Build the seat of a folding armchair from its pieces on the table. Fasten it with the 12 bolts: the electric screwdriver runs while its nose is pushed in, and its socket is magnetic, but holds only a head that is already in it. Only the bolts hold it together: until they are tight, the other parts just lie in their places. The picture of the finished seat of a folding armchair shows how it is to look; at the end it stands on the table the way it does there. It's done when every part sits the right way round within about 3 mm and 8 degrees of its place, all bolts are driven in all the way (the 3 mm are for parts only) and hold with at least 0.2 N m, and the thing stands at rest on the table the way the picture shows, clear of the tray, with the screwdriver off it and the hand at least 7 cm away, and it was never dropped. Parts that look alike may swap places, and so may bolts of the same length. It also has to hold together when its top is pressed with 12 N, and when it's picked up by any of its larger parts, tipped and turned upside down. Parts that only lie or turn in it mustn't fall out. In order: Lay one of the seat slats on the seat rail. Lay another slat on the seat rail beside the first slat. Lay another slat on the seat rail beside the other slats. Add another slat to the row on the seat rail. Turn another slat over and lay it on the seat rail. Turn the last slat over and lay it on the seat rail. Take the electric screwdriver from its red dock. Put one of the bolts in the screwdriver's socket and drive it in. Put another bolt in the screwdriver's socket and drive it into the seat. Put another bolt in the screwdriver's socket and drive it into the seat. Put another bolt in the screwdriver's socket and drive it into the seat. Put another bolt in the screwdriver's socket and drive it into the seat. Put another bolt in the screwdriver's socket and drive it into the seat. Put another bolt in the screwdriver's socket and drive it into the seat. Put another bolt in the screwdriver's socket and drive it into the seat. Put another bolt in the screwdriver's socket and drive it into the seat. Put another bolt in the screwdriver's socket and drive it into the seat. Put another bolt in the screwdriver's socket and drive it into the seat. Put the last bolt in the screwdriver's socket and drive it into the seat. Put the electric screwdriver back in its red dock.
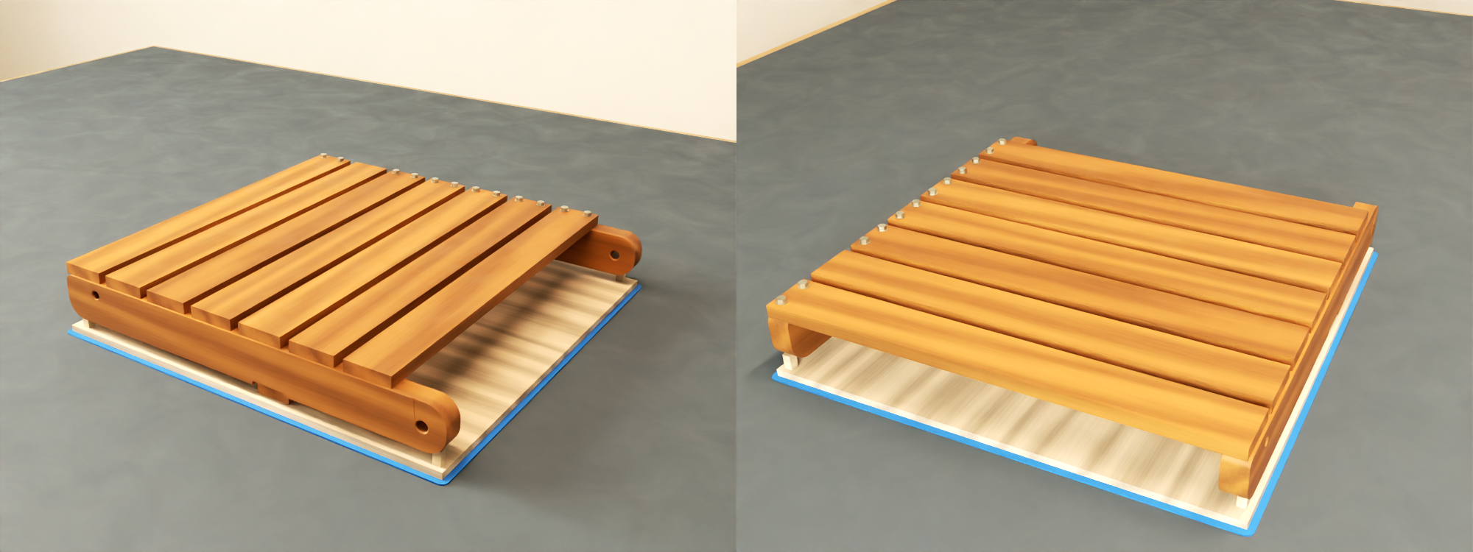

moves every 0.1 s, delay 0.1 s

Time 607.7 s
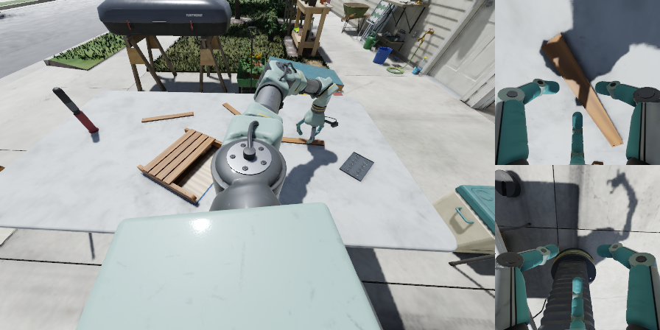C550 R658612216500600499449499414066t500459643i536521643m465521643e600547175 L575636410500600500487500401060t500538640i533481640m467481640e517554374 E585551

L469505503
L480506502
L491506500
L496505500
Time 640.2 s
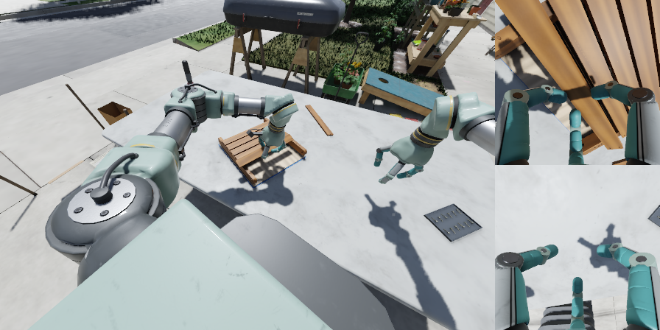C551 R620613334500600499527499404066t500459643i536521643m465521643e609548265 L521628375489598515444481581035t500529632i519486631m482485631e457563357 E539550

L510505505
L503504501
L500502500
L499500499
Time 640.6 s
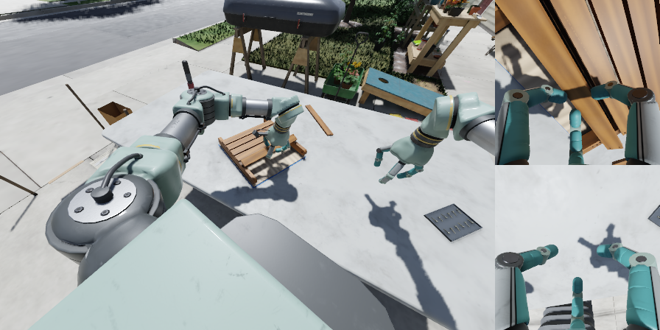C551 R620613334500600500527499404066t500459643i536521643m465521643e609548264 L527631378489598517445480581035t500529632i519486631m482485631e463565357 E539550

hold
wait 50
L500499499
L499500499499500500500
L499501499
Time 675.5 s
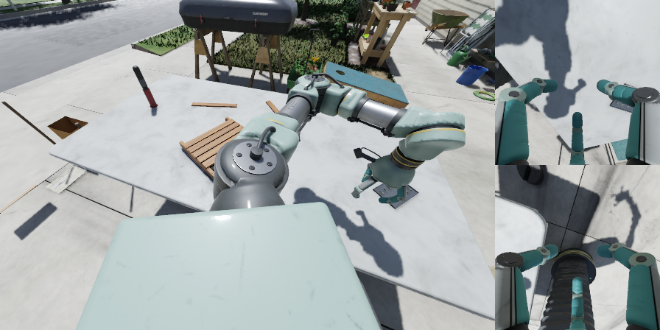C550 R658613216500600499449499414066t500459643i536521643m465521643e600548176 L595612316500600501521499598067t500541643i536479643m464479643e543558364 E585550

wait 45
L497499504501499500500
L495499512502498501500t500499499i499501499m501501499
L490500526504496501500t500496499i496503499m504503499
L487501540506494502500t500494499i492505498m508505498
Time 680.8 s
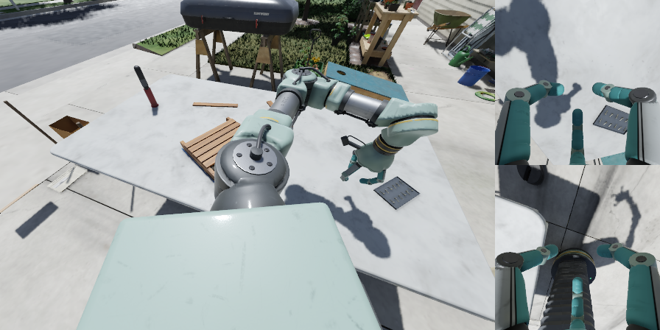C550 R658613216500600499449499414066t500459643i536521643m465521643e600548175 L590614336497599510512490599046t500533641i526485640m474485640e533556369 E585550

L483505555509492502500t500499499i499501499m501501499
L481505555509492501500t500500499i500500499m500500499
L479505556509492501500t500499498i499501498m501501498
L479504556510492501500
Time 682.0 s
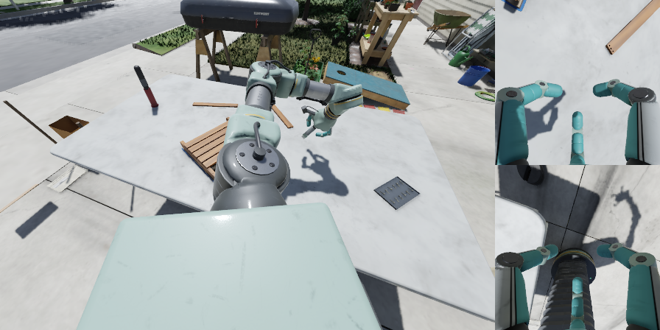C550 R658613216500600499449499414066t500459643i536521643m465521643e600548175 L571621401484590540483457589052t500534636i529483635m471483635e510554375 E585550

L484505554510493499500
L483506552510493499500t500500499i500500499m500500499
L484509548509495499500
L486512542507496499500
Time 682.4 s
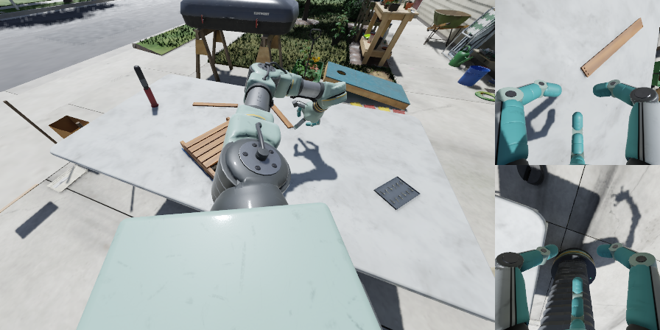C550 R658613216500600499449499414066t500459643i536521643m465521643e600548175 L564623423481585549474447581052t500534636i530483635m470483635e509555375 E585550

L489517535
L491520530e517509497
L493518522
L495511514
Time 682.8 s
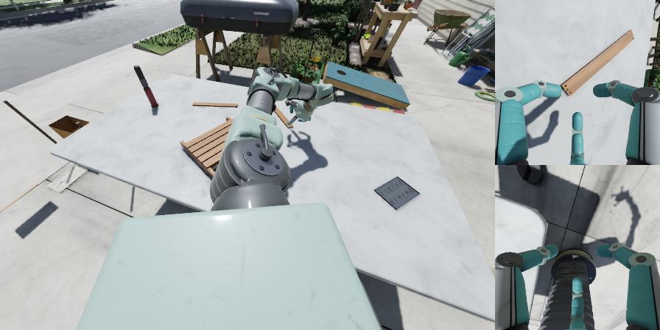C550 R658613215500600499449499414066t500459643i536521643m465521643e600548175 L560630438479582553471443577052t500534635i530483635m471483635e513558375 E585550

L496505506
L497501501
hold
hold
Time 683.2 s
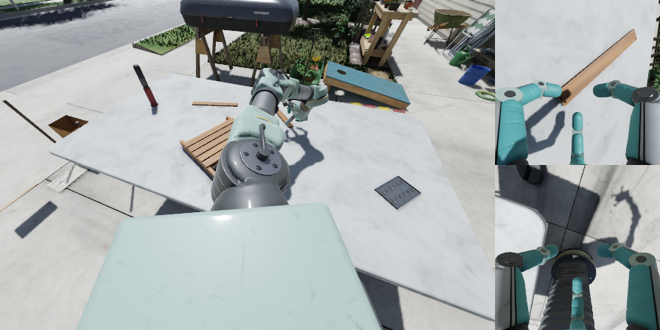C550 R658612215500600499449499414066t500459643i536521643m465521643e600547175 L559632442480582554471443577052t500534635i530483635m471483635e515559374 E585550

hold
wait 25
L499499501
L498500504
L495502509
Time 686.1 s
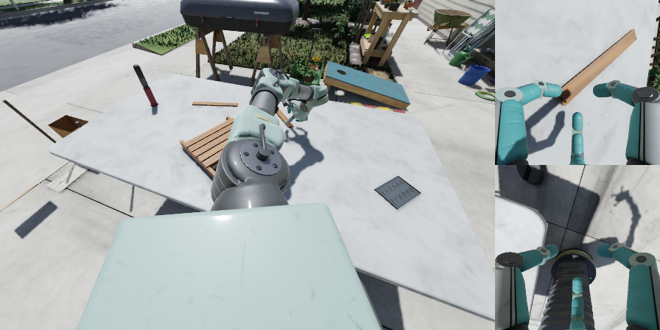C550 R658612215500600499449499414066t500459643i536521643m465521643e600547175 L559632442480582554471443577052t500534635i530483635m471483635e515559374 E585550

L493503515500501500500
L492506517
L493507515
L495508509
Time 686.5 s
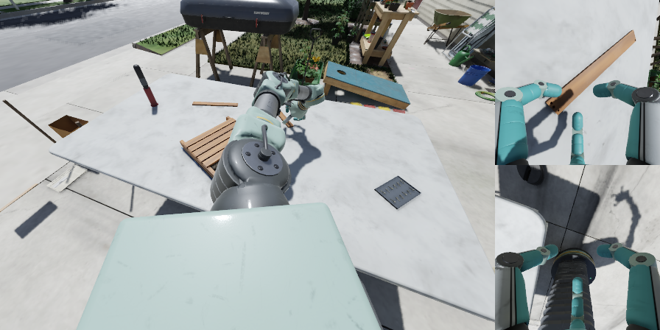C550 R658612215500600499449499414066t500459643i536521643m465521643e600547175 L557634448480582554472443577052t500534635i530483635m471483635e518561373 E585550

L498507503
L499505500
L499503498
hold
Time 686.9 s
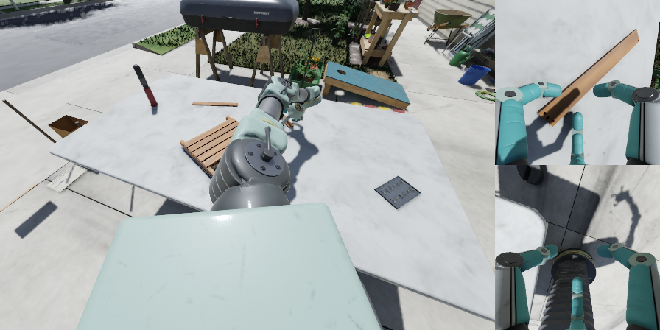C550 R658612215500600499449499414066t500459643i536521643m465521643e600547175 L556638450480582554472443577052t500534635i530483635m471483635e521564372 E585550

hold
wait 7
L498499499
L498500498
L498501498
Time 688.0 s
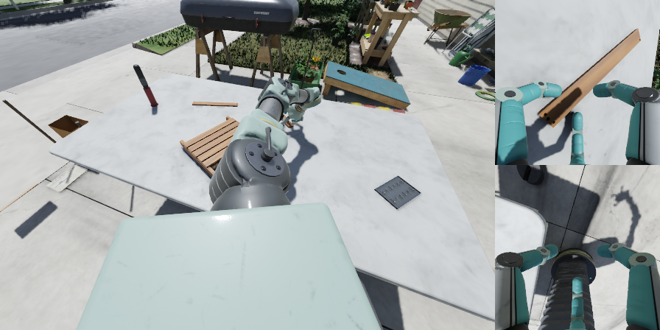C550 R658612215500600499449499414066t500459643i536521643m465521643e600547175 L556639450480582554472443577052t500534635i530483635m471483635e521564372 E585550

L499501498
L499502498
L499502498
L499501498
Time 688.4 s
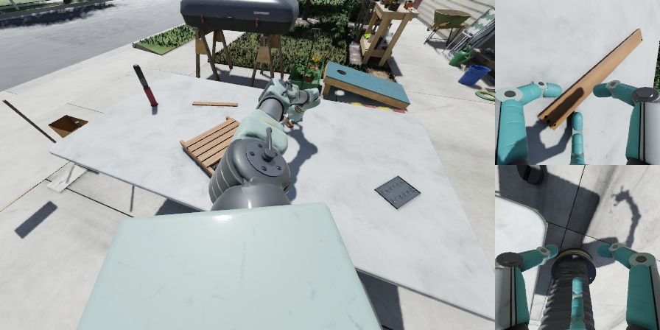C550 R658612215500600499449499414066t500459643i536521643m465521643e600547175 L556640450480582554472443577052t500534635i530483635m471483635e521565372 E585550

L499501499
L499501498
L499498498
Lm500499501
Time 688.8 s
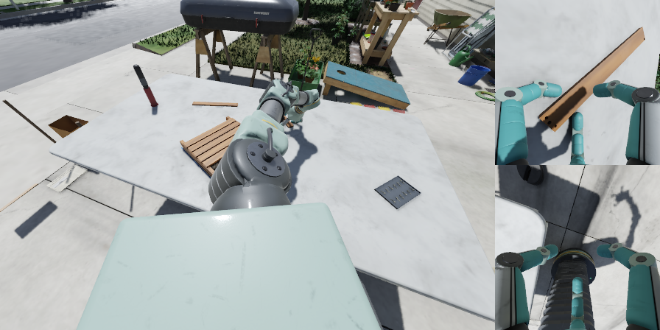C550 R658612215500600499449499414066t500459643i536521643m465521643e600547175 L556641451480582554472443577052t500534635i529483634m471484634e522566372 E585550

Li500499501
hold
Lm499499501
hold
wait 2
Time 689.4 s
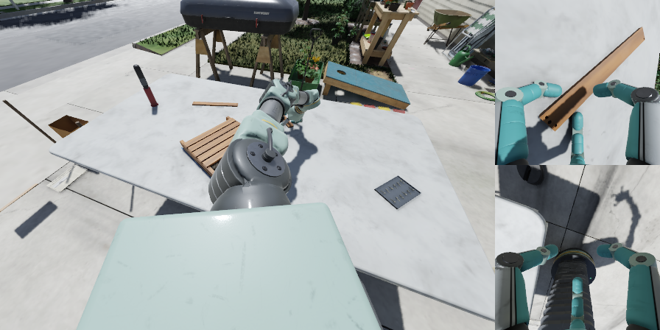C550 R658612216500600499449499414066t500459643i536521643m465521643e600547175 L556641450480582554472443577052t500534635i529483635m471483635e522566372 E585550

Lm499499501
hold
Lt500499499i499501498m501500499
L498500499t500498499i498501499m502501499
L498502498t500496498i495503498m505503498
L499502498t500494498i493504498m507504498
L499502498t500495497i493504496m507503496
Lt500495497i494503496m506503496
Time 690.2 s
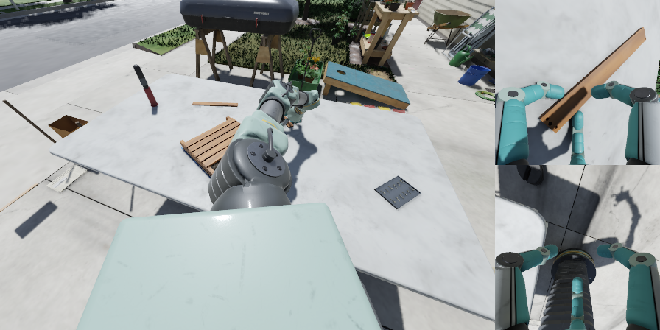C550 R658612216500600499449499414066t500459643i536521643m465521643e600547175 L556642450480582554472443577042t500530633i525486633m475487633e522566372 E585550

Lm505502497
Lt500494499i492503498m508503498
L499498498
hold
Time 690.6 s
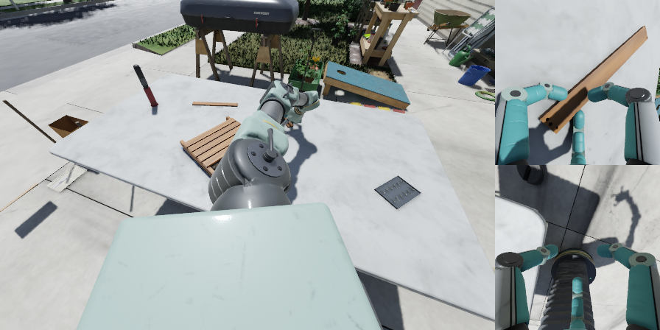C550 R658612216500600499449499414066t500459643i536521643m465521643e600547175 L556642450480582554472443577034t500524630i523489631m477489631e522567371 E585550

hold
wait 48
L499496498
L499495498
L500495495500500499500
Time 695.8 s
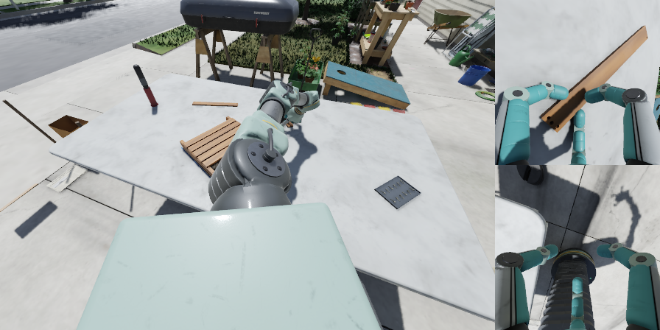C550 R658612215500600499449499414066t500459643i536521643m465521643e600547175 L556642450480582554472443577031t500521630i523490632m477490632e522566371 E585550

L502495490499500499500
L504496482498500499500
L507497474496500498500
L510498467494500498500
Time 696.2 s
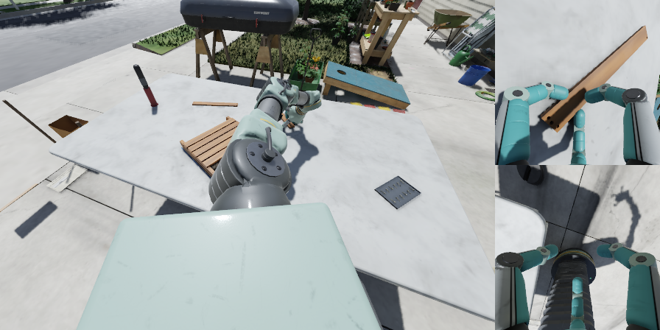C550 R658612215500600499449499414066t500459643i536521643m465521643e600547175 L557641447481583553471444578031t500521630i523490632m477490632e520564372 E585550

L513498464494500498500
L514499463494500498500
L512499464493500498500
L511499464493500497500
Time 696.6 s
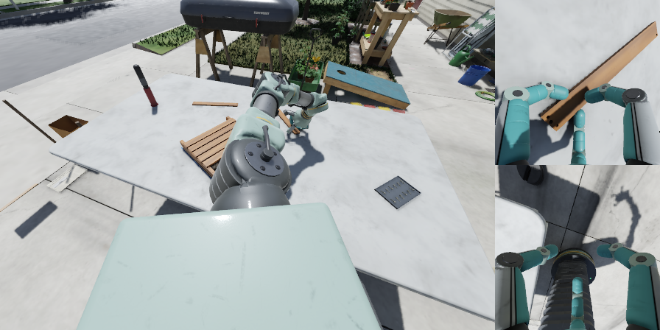C550 R658612215500600499449499414066t500459643i536521643m465521643e600547175 L562642433483587546470451582031t500521630i523490632m477490632e516561374 E585550

L510499464493500497500
L511499464494500498500
L513499463494500498500
L514498461
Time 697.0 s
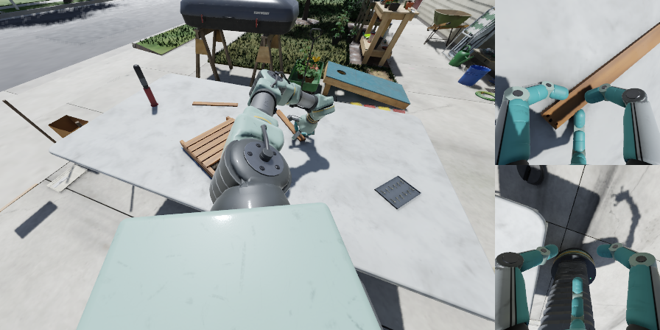C550 R658612215500600499449499414066t500459643i536521643m465521643e600547175 L567642419486591538469459586031t500521630i523490632m477490632e514560374 E585550

L512497461
L512497460499500500500
L513498461
L513499461
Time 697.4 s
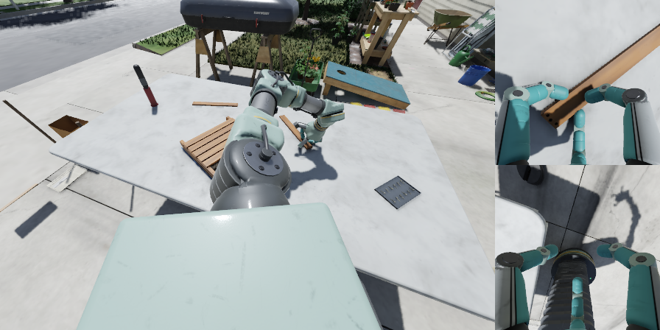C550 R658612215500600499449499414066t500459643i536521643m465521643e600547175 L572642405487593536468462587031t500521630i523490632m477490632e514560374 E585550

L512499463
L512498463
L512498462
L512498461e519502495
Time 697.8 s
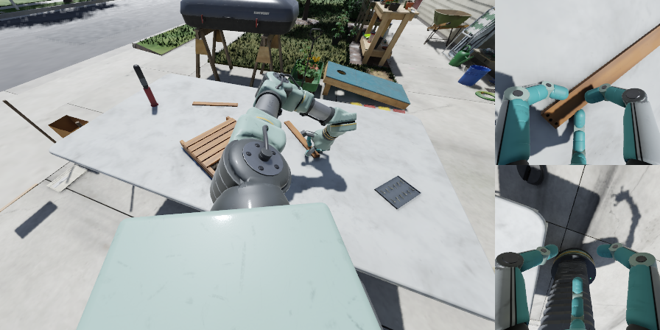C550 R658612216500600499449499414066t500459643i536521643m465521643e600547175 L577642391487593536468462587031t500521630i523490632m477490632e518561373 E585550

L512499460
L512499462
L512500464
L509499472
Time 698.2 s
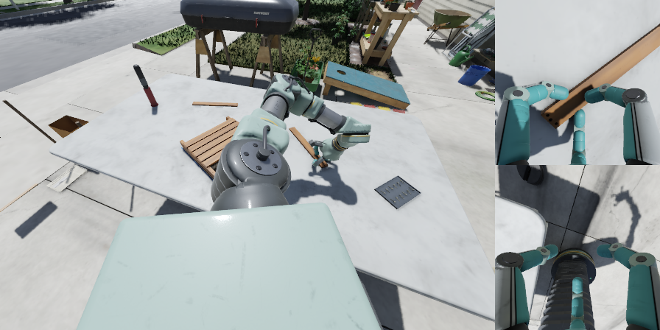C550 R658612216500600499449499414066t500459643i536521643m465521643e600547175 L582642376487593536468462587031t500521630i523490632m477490632e524562372 E585550

L506498480
L503497489
hold
L499498498
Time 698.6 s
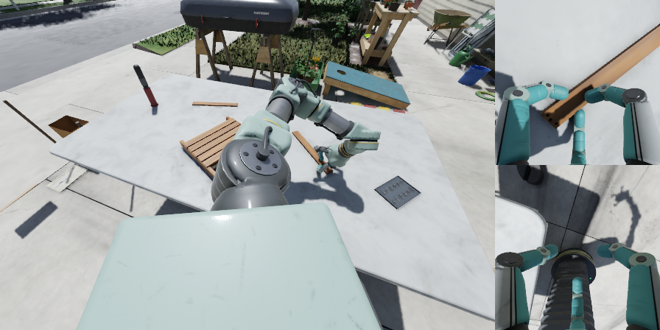C550 R658612216500600499449499414066t500459643i536521643m465521643e600547175 L585642370487593536468462587031t500521630i523490632m477490632e529563370 E585550

hold
hold
L499498499
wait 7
Lt500501501i493501497m507501497
L499500500t500505502i498498499m503498499
L499501500t500510504i504495502m496495502
L499500500t500512504i507493503m493493503
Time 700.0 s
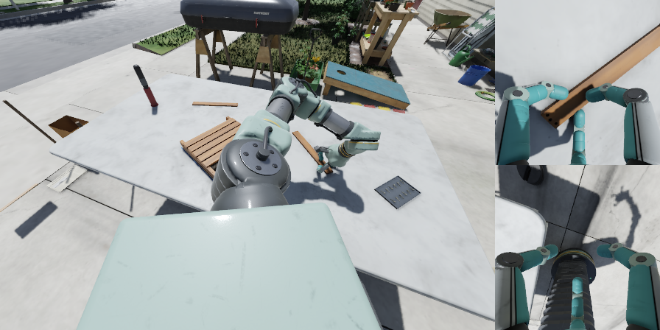C550 R658612216500600499449499414066t500459643i536521643m465521643e600547175 L585642370487593535468462587034t500524631i523489632m477489632e529563370 E585550

L499496500i507494503m493494503
L499493500i506495502m494494502
L498490500i505496502m495496502
L498489500i501499501m498499501
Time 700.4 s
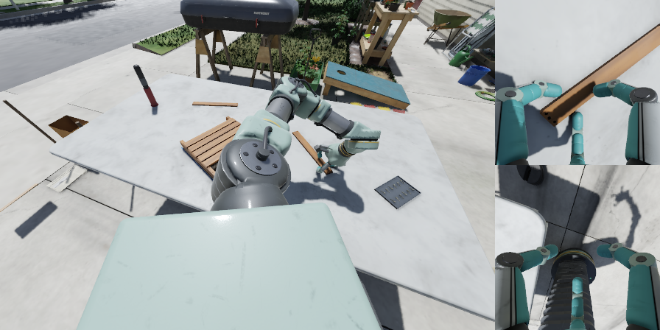C550 R658612216500600499449499414066t500459643i536521643m465521643e600547175 L585641370487593535468462587053t500534635i530483635m470482635e529563370 E585550

L497486502i499501500m501501500
L497481504
L496476505
L496475505
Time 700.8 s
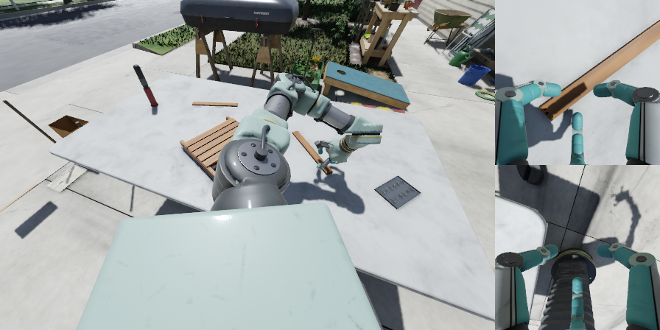C550 R658612216500600499449499414066t500459643i536521643m465521643e600547175 L584636371487593535468462587053t500534635i530483635m470483635e527560371 E585550

L496477506
L497483505
L498488503
hold
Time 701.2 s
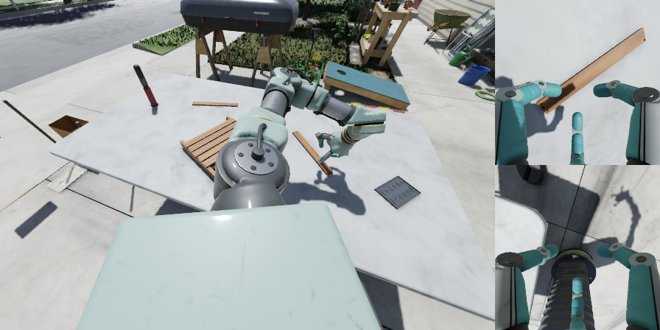C550 R658612216500600499449499414066t500459643i536521643m465521643e600547175 L583629373487593535468462587053t500534635i530483635m470483635e524557372 E585550

hold
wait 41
L499497499
L499492499
L499486501500501500500t500500501
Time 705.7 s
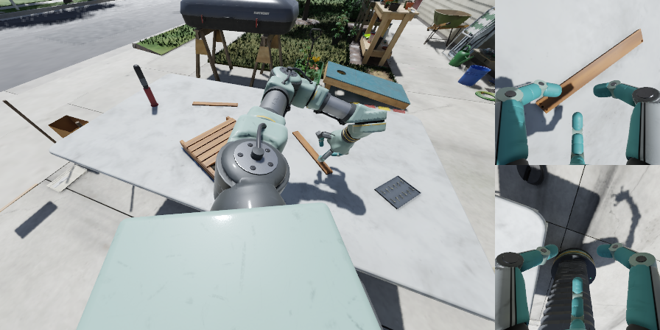C550 R658612216500600499449499414066t500459643i536521643m465521643e600547175 L583628374487593535468462587053t500534635i530483635m470483635e524557372 E585550

L496484507497507502500
L492485515494516504500t500501501i501499501m499500501
L487491525491524506500t500501501
L484498532489530507500t500502501i501499502m498499502
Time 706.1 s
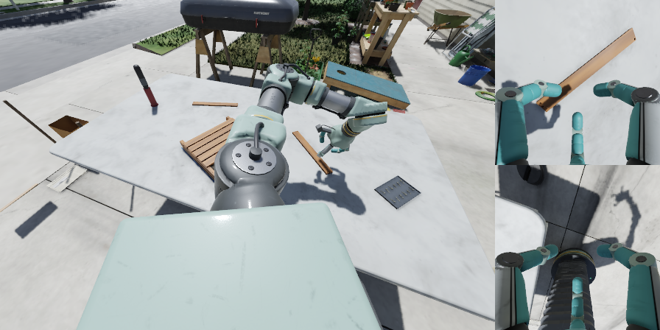C550 R658612216500600499449499414066t500459643i536521643m465521643e600547175 L582624375488593534474464590053t500534636i530483635m470483635e521555373 E585550

L484503536489533507500t500501501m499499502
L485504537489535506500t500502502i501499502m499499502
L486502535489536505500t500500501
L485499534489536504500t500501502i502499502m499499502
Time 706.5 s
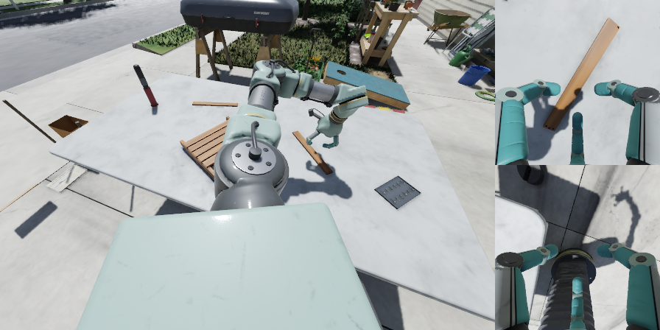C550 R658612216500600499449499414066t500459643i536521643m465521643e600547175 L576624389491597523520479596057t500536637i531482638m468482638e512553375 E585550

L484499534490536503500
L484501535491536502500
L484502535491536501500t500501500
L484501534491536500500
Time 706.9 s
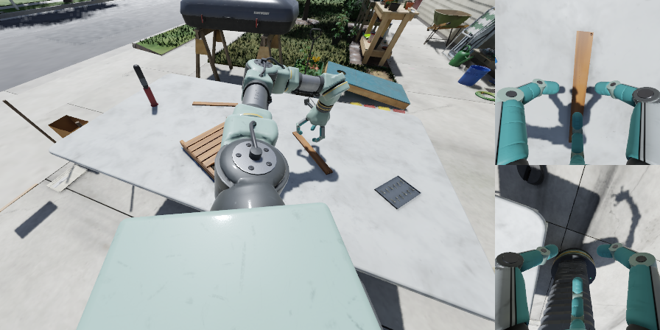C550 R658612216500600499449499414066t500459643i536521643m465521643e600547175 L571625401495599514558492581060t500537639i533481639m467481640e507553376 E585550

L485502531491535499500
L487506526492533498500
L492513514495523498500
L497519503
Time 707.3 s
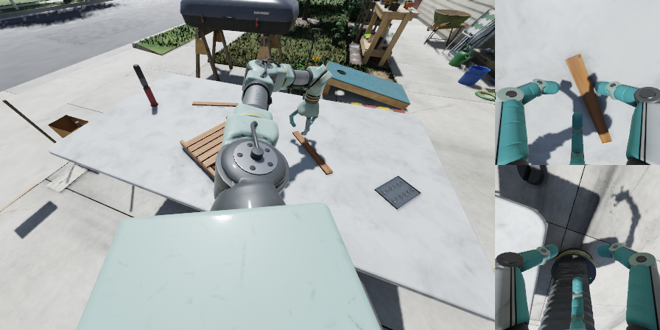C550 R658612215500600499449499414066t500459643i536521643m465521643e600547175 L565627414499600501590500543061t500538639i533480639m467481640e508554375 E585550

L501519495
L502514494
L501506495
hold
